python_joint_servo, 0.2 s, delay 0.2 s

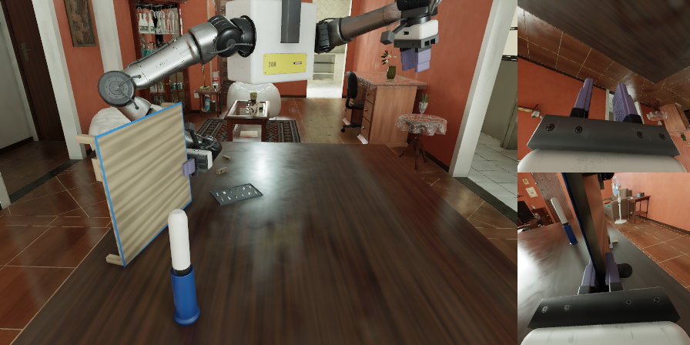R joints -25 69 -47 126 -56 -113 -54, 214 -485 123, 61 -79 0, -79 -61 0, 10. L joints 106 13 -98 83 97 -100 141, 558 42 408, 7 25 -97, -96 29 0, 34. Torso joints 378. Base. Camera 1018 -805 466, -74 55 -39, 59 81 1
right.servo_j([-0.438, 1.204, -0.828, 2.197, -0.978, -1.978, -0.938])
right.gripper.move(0.010)
left.servo_j([1.853, 0.233, -1.704, 1.449, 1.686, -1.749, 2.454])
left.gripper.move(0.034)
torso.move(0.378)
base.move(0.000, 0.000, 0.000)

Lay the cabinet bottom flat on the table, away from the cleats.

right.servo_j([-0.447, 1.196, -0.778, 2.194, -0.964, -1.945, -0.955])
right.gripper.move(0.000)
left.servo_j([1.854, 0.231, -1.704, 1.446, 1.684, -1.749, 2.453])
